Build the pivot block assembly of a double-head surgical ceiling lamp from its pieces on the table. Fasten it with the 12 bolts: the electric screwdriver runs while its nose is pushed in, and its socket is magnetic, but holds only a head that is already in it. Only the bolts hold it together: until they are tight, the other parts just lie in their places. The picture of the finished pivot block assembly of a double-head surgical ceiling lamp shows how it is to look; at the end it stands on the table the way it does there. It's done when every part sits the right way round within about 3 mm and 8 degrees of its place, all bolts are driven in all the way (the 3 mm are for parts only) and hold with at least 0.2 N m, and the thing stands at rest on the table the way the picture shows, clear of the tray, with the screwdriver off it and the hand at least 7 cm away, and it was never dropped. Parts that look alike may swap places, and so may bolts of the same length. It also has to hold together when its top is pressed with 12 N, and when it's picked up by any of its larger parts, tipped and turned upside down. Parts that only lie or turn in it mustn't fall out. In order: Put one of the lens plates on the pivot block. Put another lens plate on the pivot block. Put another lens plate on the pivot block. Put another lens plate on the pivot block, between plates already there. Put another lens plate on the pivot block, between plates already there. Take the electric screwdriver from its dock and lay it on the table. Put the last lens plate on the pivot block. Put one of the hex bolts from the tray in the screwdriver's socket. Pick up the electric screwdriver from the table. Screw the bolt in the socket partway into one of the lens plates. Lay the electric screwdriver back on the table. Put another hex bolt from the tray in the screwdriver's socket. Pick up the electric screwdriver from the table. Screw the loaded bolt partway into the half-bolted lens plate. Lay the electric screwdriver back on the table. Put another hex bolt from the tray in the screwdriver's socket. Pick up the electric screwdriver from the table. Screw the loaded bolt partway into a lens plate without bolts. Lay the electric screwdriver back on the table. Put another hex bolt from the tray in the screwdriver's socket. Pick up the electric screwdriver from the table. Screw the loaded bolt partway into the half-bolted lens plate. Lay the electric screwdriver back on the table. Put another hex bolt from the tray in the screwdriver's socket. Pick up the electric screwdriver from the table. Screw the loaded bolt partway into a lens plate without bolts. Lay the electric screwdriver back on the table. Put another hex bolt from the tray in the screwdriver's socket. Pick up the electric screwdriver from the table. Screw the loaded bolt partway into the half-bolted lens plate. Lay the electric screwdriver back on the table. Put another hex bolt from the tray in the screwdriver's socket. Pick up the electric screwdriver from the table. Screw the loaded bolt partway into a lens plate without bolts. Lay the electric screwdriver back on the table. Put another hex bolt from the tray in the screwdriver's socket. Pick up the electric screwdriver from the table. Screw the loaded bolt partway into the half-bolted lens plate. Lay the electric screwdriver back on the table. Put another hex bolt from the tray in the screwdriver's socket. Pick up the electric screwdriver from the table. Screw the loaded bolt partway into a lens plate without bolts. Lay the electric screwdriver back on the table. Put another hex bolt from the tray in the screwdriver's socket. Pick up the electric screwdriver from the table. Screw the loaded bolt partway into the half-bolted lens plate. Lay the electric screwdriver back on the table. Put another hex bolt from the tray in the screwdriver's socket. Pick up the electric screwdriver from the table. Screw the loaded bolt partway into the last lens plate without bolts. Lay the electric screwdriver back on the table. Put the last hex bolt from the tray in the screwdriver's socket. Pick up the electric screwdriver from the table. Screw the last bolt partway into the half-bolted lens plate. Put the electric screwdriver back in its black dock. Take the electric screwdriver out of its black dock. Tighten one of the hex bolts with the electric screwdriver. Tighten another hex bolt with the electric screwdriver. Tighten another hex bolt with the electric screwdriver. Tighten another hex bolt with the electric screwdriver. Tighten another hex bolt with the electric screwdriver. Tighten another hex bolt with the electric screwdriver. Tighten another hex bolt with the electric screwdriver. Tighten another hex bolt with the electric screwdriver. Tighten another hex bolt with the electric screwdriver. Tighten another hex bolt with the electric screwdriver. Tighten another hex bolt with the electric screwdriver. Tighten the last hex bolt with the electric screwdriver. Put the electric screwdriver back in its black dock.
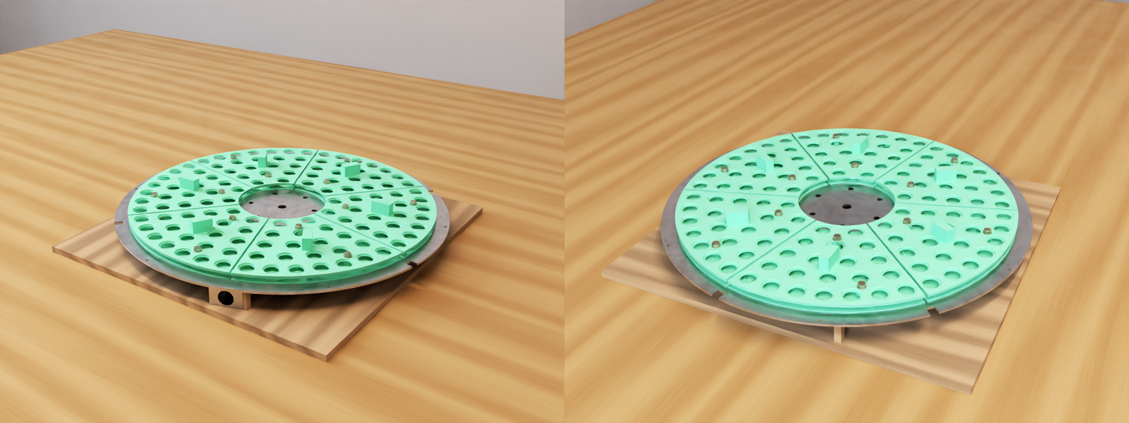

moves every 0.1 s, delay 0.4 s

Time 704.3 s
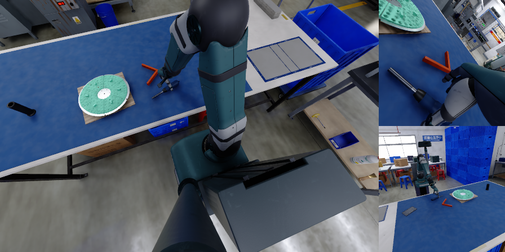C569 R465654381505600504441500581068t515490624i516601625m506545582e511533310

hold
hold
hold
hold
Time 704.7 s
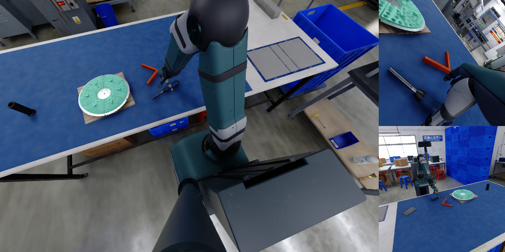C569 R465654381505600504441500581072t515488623i515606623m506544575e511533310

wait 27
Rt500506501i500497501
R505498505499502500500t500509502i500488502
R512496511499504500500t500509501
R522496521498507499500t500506500i500493500
R531498530497511499500t500505501i500497501
R538500535496513499500t500516501i500486501m500500497
R542500537496514499500t500501500i499500500m500500501
